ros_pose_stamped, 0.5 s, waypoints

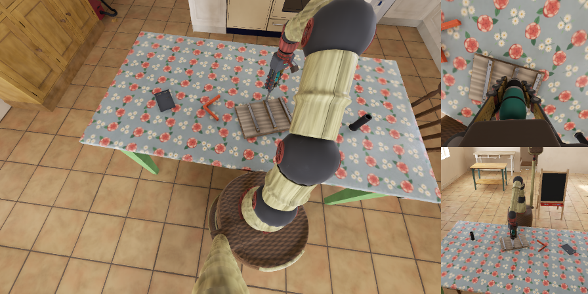R 574 -296 931, 0 2 -100, 22 -98 -2, 34. Base. Camera 34 169 1623, 38 -13 -92, -31 -95 0
pose: {position: {x: 0.5742, y: -0.2961, z: 0.9313}, orientation: {x: -0.994, y: -0.110, z: 0.001, w: 0.008}}
gripper: {position: 0.0336}
base: {forward: 0.0000, left: 0.0000, turn_left: 0.000}

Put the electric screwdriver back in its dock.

pose: {position: {x: 0.5743, y: -0.2962, z: 0.9315}, orientation: {x: -0.994, y: -0.110, z: 0.001, w: 0.008}}
gripper: {position: 0.0000}
base: {forward: -0.0001, left: -0.0002, turn_left: 0.000}
